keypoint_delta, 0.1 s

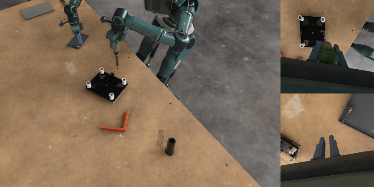R -390 1179 1363, 18 92 -34, -18 37 91, 13. L -134 964 1094, -20 96 18, 65 0 76, 33. Base. Camera 1256, 0 78 62, 100 0 0

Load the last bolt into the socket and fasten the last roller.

R491497497472519532488507537 L519504477479500476521500524
